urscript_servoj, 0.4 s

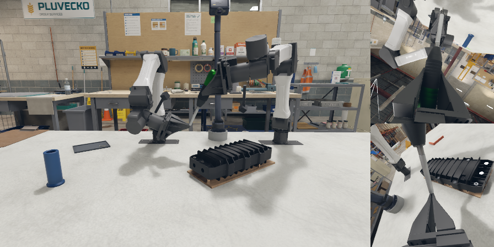R joints -8 -4 139 59 24 93, 279 -156 137, 3 92 -40, 94 -16 -29, 2. L joints 37 13 89 11 24 -6, 329 -92 267, -25 -95 -16, 94 -20 -27, 35. Camera 1019 -143 312, -97 -3 -22, -3 100 0
servoj([-0.1429, -0.0684, 2.4198, 1.0304, 0.4258, 1.6316]) # right
rq_move(249) # right
servoj([0.6390, 0.2316, 1.5607, 0.1970, 0.4160, -0.1116]) # left
rq_move(135) # left

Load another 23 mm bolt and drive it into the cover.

servoj([-0.1429, -0.0685, 2.4198, 1.0314, 0.4147, 1.6310]) # right
rq_move(198) # right
servoj([0.6399, 0.2316, 1.5607, 0.2050, 0.4192, -0.1144]) # left
rq_move(170) # left
